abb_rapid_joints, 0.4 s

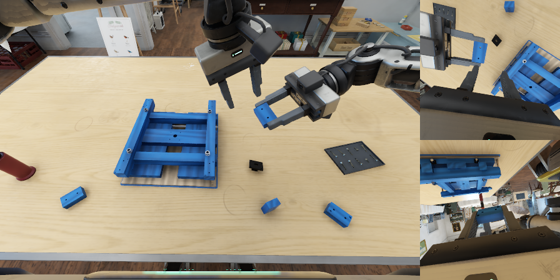R joints 103 60 -117 102 -17 61 82, 387 -128 201, -24 87 -42, -96 -28 -4, 50. L joints 104 16 -87 100 -79 75 -80, 396 -68 246, 9 -33 -94, -24 91 -34, 49. Torso joints 351. Base. Head 0 52. Camera 115 0 457, 61 0 -79, 0 -100 0
T_ROB_R: MoveAbsJ [102.5,60.2,-116.5,101.8,-16.9,61.1,81.5], vmax, fine, tool0;
T_ROB_R: g_MoveTo 50.1;
T_ROB_L: MoveAbsJ [103.6,15.8,-86.7,99.8,-79.4,75.1,-80.2], vmax, fine, tool0;
T_ROB_L: g_MoveTo 48.8;
Set_torso [350.9];
Set_base [0.0,0.0,0.0];
Set_head [0.1,52.1];

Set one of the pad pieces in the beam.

T_ROB_R: MoveAbsJ [97.9,54.7,-114.1,99.8,-11.0,56.9,80.7], vmax, fine, tool0;
T_ROB_R: g_MoveTo 39.9;
T_ROB_L: MoveAbsJ [103.4,15.9,-86.8,99.9,-79.5,75.0,-80.2], vmax, fine, tool0;
Set_torso [351.9];
